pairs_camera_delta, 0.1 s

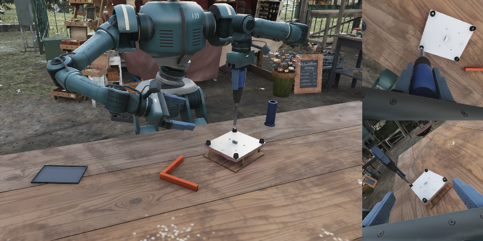R 13 -22 904, 89 15 42, 22 67 -71, 110. L 205 -127 1072, 0 92 40, -67 29 -68, 34. Base. Camera 557, 0 -91 -41

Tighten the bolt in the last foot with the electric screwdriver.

R: position x=+0 y=+0 z=+0 | L: position x=+3 y=+4 z=+5 rotation rx=+0.2 ry=+0.0 rz=-0.1 grip=-34
